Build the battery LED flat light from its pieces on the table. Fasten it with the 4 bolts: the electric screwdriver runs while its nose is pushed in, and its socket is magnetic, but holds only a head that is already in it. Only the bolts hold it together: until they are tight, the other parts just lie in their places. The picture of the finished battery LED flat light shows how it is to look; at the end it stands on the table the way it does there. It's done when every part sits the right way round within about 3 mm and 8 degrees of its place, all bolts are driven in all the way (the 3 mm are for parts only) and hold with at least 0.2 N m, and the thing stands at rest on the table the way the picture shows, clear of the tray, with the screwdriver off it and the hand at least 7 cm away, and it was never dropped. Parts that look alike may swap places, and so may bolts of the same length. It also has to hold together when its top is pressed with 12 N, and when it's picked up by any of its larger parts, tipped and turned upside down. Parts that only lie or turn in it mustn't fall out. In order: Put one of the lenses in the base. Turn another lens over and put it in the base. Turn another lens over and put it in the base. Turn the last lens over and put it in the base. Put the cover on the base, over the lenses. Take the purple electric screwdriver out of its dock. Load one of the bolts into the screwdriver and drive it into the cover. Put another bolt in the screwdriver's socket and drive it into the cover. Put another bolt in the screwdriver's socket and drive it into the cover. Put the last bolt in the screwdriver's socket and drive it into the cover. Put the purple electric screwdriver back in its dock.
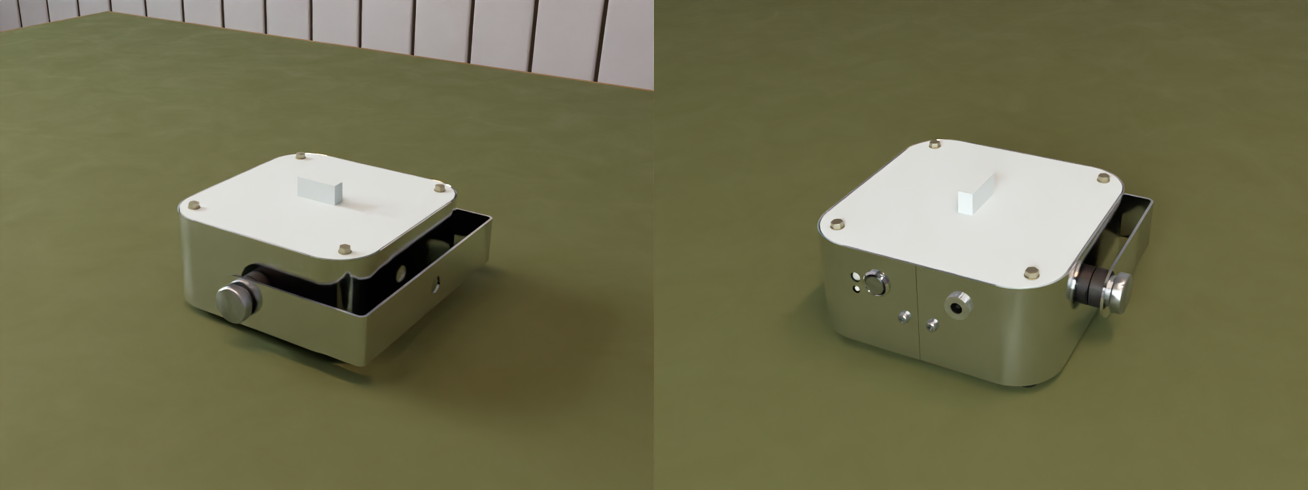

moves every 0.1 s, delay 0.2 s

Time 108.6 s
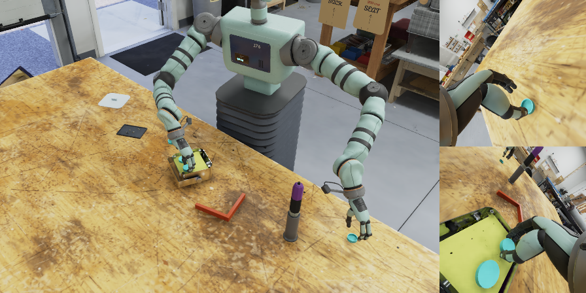C538 R470743532500600502553502415026t513519605i520556606m506558605e442703622 L605745454500600501453499588044t513489605i520432605m506433605e628671538

hold
R500498501
hold
hold
hold
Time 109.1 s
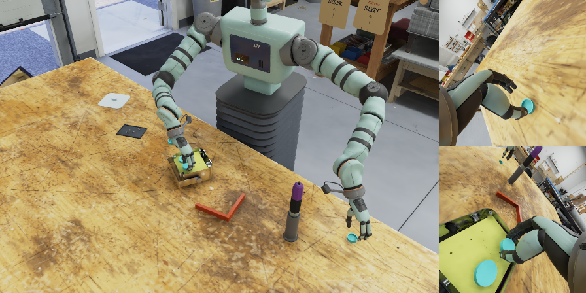C538 R470741532500600502553502415026t513519605i520556606m506558605e441702622 L605745454500600501453500588044t513489605i520432605m506433605e628670538

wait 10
R500499501500502500500
R500499501500505500500t501512497
R501500502500508500500
R500501502500511500500
R500501502500509500500
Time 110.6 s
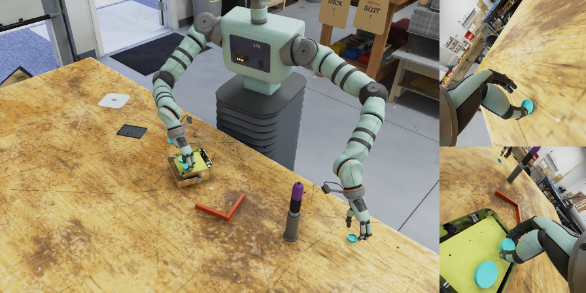C538 R470741532500600502550502414026t513519605i520556606m506558605e441702623 L605745454500600501453499588044t513489605i520432605m506433605e628670538

R500502501
R500502501
hold
R500499502499498500500
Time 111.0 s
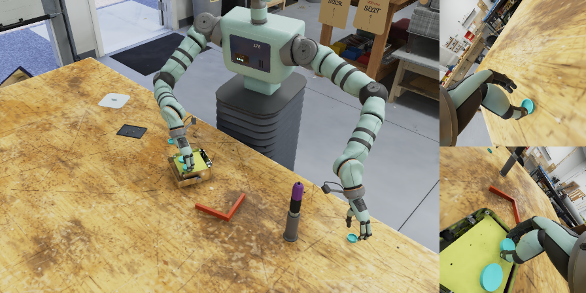C538 R470743532500600502540502408025t513519604i520556606m506558605e442704624 L605745454500600501453500588044t513489605i520432605m506433605e628670538

R500499502499494500500
R500499501500492500500
R500499501500491500500
R500499501500491500500t500511498
